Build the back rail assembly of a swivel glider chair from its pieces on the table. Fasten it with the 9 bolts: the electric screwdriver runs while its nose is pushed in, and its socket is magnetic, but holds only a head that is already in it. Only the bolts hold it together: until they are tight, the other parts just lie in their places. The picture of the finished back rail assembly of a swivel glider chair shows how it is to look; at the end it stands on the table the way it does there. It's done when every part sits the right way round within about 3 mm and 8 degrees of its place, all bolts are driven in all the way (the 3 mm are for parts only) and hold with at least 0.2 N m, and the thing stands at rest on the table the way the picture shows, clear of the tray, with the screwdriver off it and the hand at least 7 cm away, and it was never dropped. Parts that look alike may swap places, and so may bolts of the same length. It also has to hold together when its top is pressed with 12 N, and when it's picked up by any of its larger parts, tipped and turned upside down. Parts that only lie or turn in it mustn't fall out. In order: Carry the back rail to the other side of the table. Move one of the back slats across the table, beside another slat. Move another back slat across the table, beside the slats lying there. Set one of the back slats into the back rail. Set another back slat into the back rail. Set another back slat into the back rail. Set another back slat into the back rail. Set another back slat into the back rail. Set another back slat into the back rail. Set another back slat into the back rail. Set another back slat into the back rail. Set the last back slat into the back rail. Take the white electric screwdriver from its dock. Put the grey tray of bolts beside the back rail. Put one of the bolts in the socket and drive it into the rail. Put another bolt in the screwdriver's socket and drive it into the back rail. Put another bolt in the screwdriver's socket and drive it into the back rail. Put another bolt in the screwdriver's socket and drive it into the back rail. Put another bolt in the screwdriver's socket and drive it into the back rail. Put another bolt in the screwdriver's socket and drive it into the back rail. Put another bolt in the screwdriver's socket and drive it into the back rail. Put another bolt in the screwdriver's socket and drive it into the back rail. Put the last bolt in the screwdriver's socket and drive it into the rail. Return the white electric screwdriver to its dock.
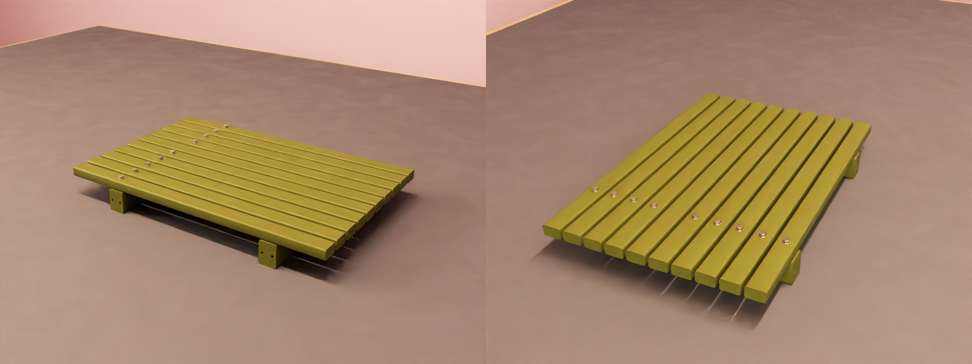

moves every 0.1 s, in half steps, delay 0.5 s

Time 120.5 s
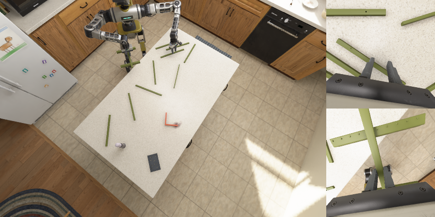C573 R417810491500600501405500470017e347741498 L541829521515598486431500427036e541752597

R497498500500500500500 L499500496
hold
hold
hold
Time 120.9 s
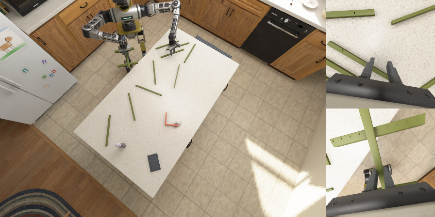C573 R411810490499600501403499474017e341742498 L536829514514598486428500431036e539745587

hold
hold
hold
hold
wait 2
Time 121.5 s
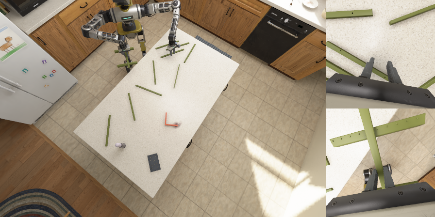C573 R411810490499600500403499474017e341742498 L536829514514598486428500431036e538743585

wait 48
L503498503
L508496506500498500500
L513496510500496500500
L518494513499494499500
L521492519499494499500e501498521
L524492522500492500500
L524492524500492500500
L525496529500490500500e504508533
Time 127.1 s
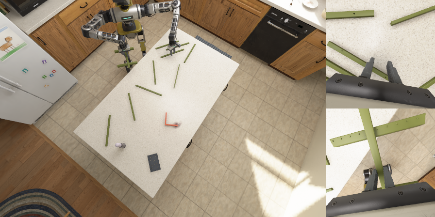C573 R411810490499600500403499474017e341742498 L538828515514598486429500430036e539744587

L524498530500490500500
L519498529500490503500e504514535
L515502530500492506500e502520537
L509506530500492506500
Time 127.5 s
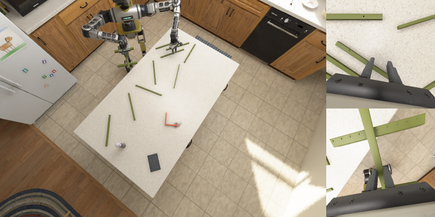C573 R411810490499600500403499474017e341742498 L543827519515598486433500426036e539745593

L501512527498492507500e502534534
L494514523498494510500
L486518517498496510500e501540524
L477522508500498511500e500546517
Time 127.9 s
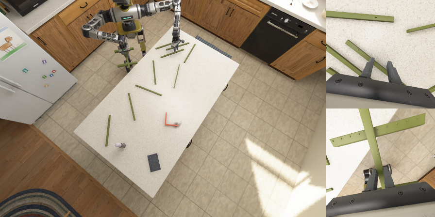C573 R411810490499600500403499474017e341741498 L547826525514598487438499422036e540747599

Re500502500 L467522501498502513500e501550510
L458520491497506514500
L448516481497508514500e499554493
L441520477498512513500e499560484
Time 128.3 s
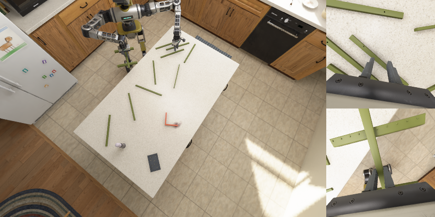C573 R411810490499600500403499474017e341741498 L546829531508599486442493419036e540757608

L437512467497516511500e498554475
L433506462497518511500e498550466
L430498457496520510500e498540458
L427496457496524507500e495536452
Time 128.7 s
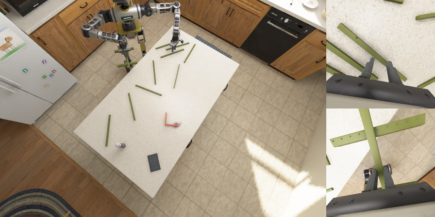C573 R411809490499600500403499474017e341741498 L538833530499599484441486420036e540764609

L426488455494526503500e495528446
L427484457494526500500e494520442
L430478457496528499500e492514438
L434474458496528496500e491506436
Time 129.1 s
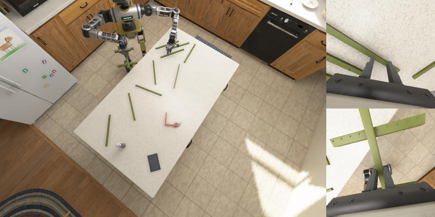C573 R411810490499600500403499474017e341742498 L522836521487598483432479430036e540779601

L438472462496528493500e490498438
L444470468494526491500e490492440
L448470472496524490500e490486443
L454470475496524487500e488484445
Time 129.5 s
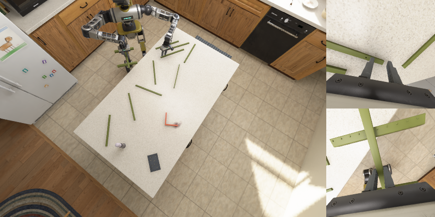C573 R411809490499600500403499474017e341742498 L506832511483597483419476446036e538784589

L459470478495522486500e488478450
L465472481496520487500e488478456
L472474483496518487500e489476460
L476478487496516487500
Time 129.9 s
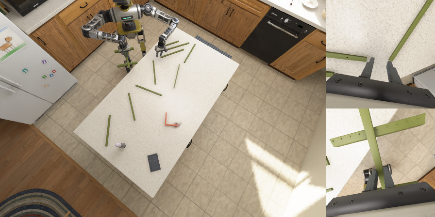C573 R411810490499600500403499474017e341742498 L495827504485597483410480462036e537783578

L482480490497514489500e490478473
L486482491499512490500
L489486494497508491500e493482482
L490490496497506494500
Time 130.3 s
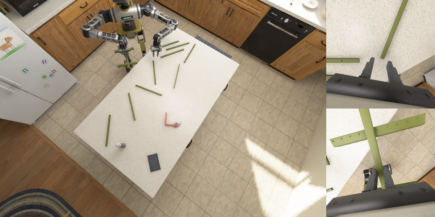C573 R411810490499600500403499474017e341742498 L486820499493598482403489478036e534779567

L494492497499504496500
L496496499
hold
L500500500
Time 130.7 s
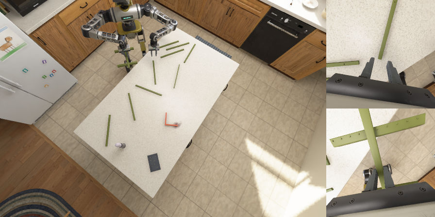C573 R411810490499600500403499474017e341741498 L483816497499598480401497488036e532774560

hold
hold
hold
hold
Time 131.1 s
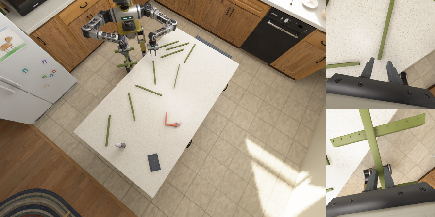C573 R411810490499600500403499474017e341742498 L481815497502598479400500491036e531773558

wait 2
L494502497500500500524
L476508490
L459512484
L451512484
L452508482e472500463
L459508484
L469506485
L476506490
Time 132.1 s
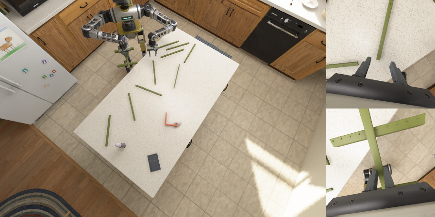C573 R411810490499600500403499474017e341742498 L479816496501598480400499491060e530773556

L485504493
L493502496
hold
hold
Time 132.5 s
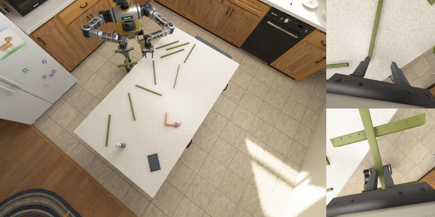C573 R411810490499600500403499474017e341742498 L468818491502598480400500491060e523774547

hold
hold
hold
hold
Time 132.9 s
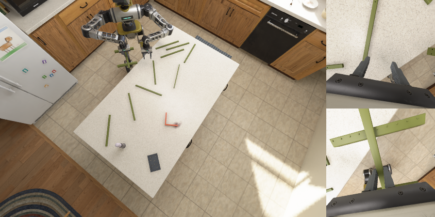C573 R411810490499600500403499474017e341742498 L466819490501598480400500491060e521775545

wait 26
L500500500500500500476
L510514502
L524534505
L540550506
L551558504
L552558502
L547554502
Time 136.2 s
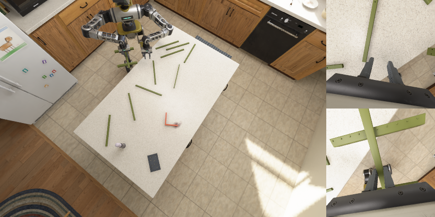C573 R411810490499600500403499474017e341742498 L466820490502598480400500491036e521775546

L534548500499500499500
L520544500
L508536500
L501528501
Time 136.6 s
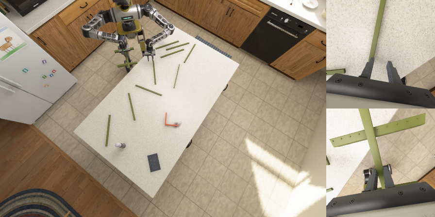C573 R411810490499600500403499474017e341742498 L475830491501598480400500491036e525779551

L499516501
hold
hold
L500500500500500500464
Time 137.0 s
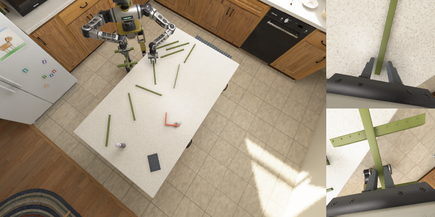C573 R411810490499600500403499474017e341742498 L481841491502598479400500491036e528783557

hold
hold
hold
hold
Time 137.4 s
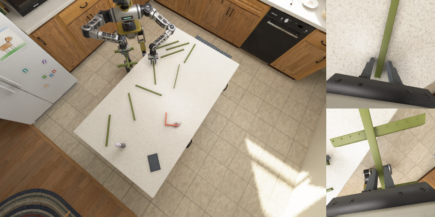C573 R411810490499600500403499474017e341742498 L481844491502598479400500490036e527784557

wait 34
L501490501
L503468500e507480499
L503448500
L503446500
L501454499
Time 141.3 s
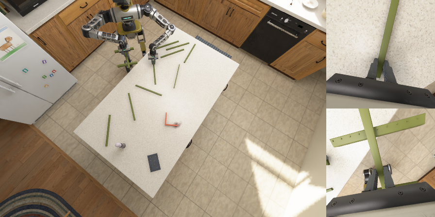C573 R411810490499600500403499474017e341742498 L481844491502598479400500491017e527784557

L499466499
L499478499
L500488500
hold
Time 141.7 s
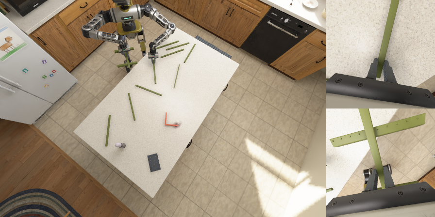C573 R411810490499600500403499474017e341742498 L482836491502598479400500491017e529780557

hold
hold
B500500501
R503498500 L504500501499498501500 B500500507
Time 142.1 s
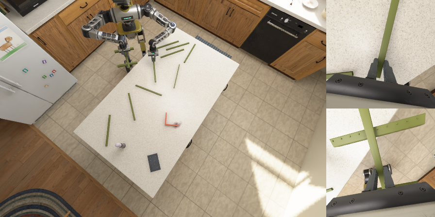C573 R411810490499600500403499474017e341742498 L482830491502598479400500491017e529778556

R513498502500496500500 L513500507499496501500 B500500519
R527498502500492500500 L525500517500492500500 B500500532
R535498502501490501500 L534500526500490500500 B500500543
R535498505501490501500 L534500529500490500500 B500500553
R534498506500492500500 L529500530500490500500 B500500561
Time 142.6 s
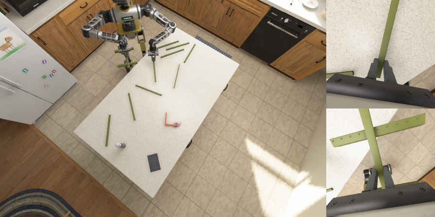C573 R411810490499600500403499474017e341742498 L482829491502598479400500490017e529778556

R530498508499492499500 L524500527500492500500 B500500568
R524498507500492500500 L518500524500494500500 B500500573
R518498507500494500500 L514500520500494500500 B500500575
R511498506 L508498514 B500500575
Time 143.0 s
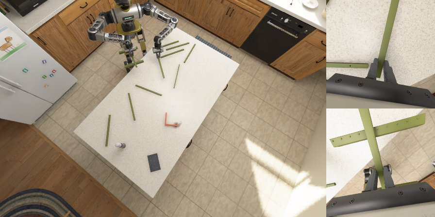C573 R428810492499600501409499458017e354742492 L498829504505598480404500473017e534778572

B500500573
R499498499 L499500499 B500500569
R493500496500502500500e493492498 L496500490500502500500 B500500562
R486500491500504500500 L493500482500504500500 B500500554
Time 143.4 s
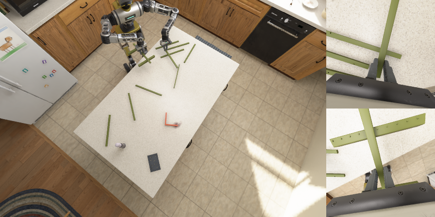C573 R455810500499600500424499435017e382743483 L519829532510598482414500448017e537777605

R480498486500506500500 L492500474499506499500 B500500545
R479498481501508501500 L491500467499508499500 B500500534
R476498478501508501500 L491498462500510500500 B500500521
R472498477500510500500 L489498457500510500500 B500500509
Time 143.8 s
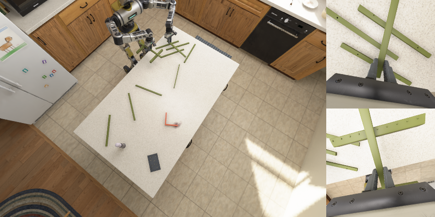C573 R475810513499600500440499420017e409743481 L530829558514598485428499431017e531777635

R471498476500510500500 L489498457500510500500
R476498481501508501500 L491500465499508499500
R486498488500506503500 L495500477499504499500
R493498496 L497500491
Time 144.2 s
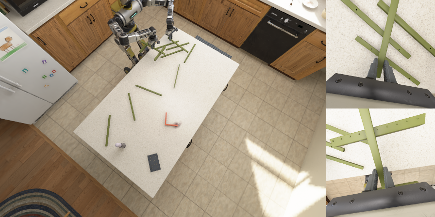C573 R480810518499600500446500416017e421742479 L532830567515598486433499425017e525777647

R499498499500500500500
R499498499 L499500499500502500500
hold
hold
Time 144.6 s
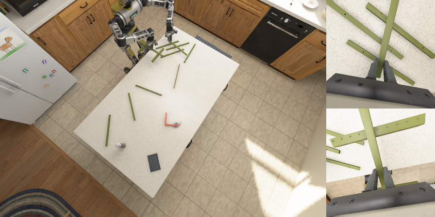C573 R476810514499600500441500419017e416742476 L530829559514598485429499429017e526778640

hold
hold
hold
hold
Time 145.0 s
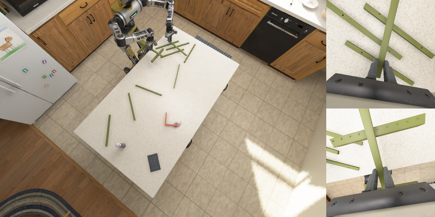C573 R475810513499600500441499420017e415742476 L530829558514598485428499430017e526779639

R500506483
R502518459
R507530438
R511536425
R513540418
R514540417
R514536420
R512534421e499518496
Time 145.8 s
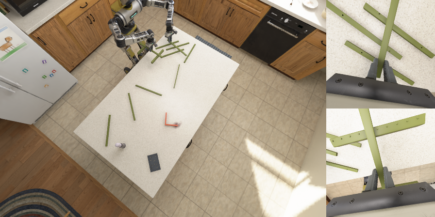C573 R475812509499600500441499419017e414744474 L530829559514598485428499430017e526779639

R509538432
R508544448
R506546466
R502542482
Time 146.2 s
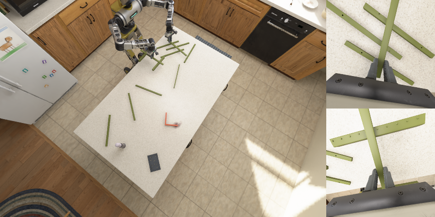C573 R478820492499600500441500419017e411751472 L530829558514598485428499430017e526779639

R499534493
R500528497499500499523
R501516499
hold
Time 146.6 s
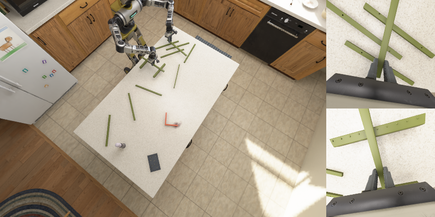C573 R481830477499600500441500419017e412756471 L530830559514598485428499430017e526778639

hold
R499500501
hold
R500500500
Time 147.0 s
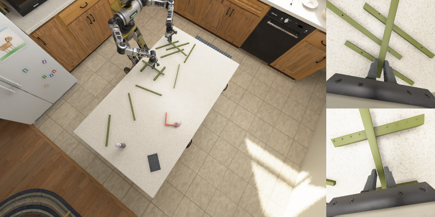C573 R481838474500600500441500419040e413761471 L530829558514598485428499430017e526778639

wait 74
L499498496500506500500
L499494484500524500500
L499490470499540499500
L498488460499552499500
R500490500 L498488455500558500500
R501462501 L499486453500560500500
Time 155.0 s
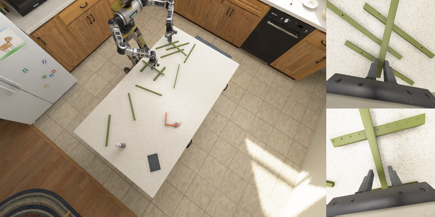C573 R481839474500600500441500419040e413761471 L530829558514598485428499430017e526778639

R506438509501496499504 L499486456499560499500
R511426520500486497500 L498486458499560499500
R519424531497472497500 L496486456499560499500
R530428546497456494500e515464510 L498486458499562499500
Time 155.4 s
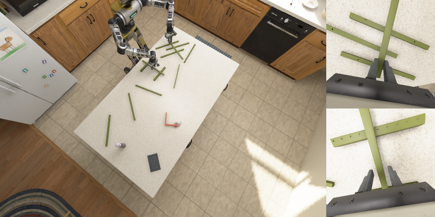C573 R481838474500600500441499419040e413760471 L530827552508598481409499458017e526777633

R535434556497446491500 L498486460499562499500
R532432558497442491500 L499484462499560499500
R529430561497442491500 L499484459500560500500e491482445
R532430564500442492500 L499484459500560500500
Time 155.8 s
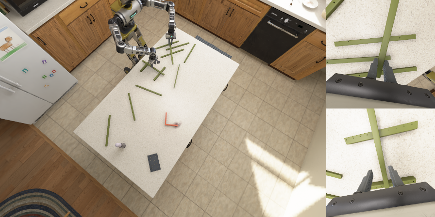C573 R483825477502600499447500415044e412754472 L529825542499598479400499503017e526776624

R533434563500442492500 L501484460499558499500
R530444560502444490500e522480514 L499486465499554499500
R525464551503450492500 L498488469499548501500
R518492538503466494500 L499490473500540500500
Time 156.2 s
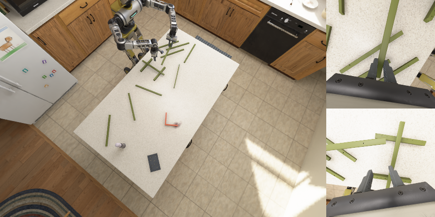C573 R490809489508600499485500401044e416747474 L529821533489598481412500547017e525774612

R511520523501482499500 L500492477499532499500
R506536509 L499494484499522499500
R501542501 L500496492500514500500
R499536499 L501498496500508500500
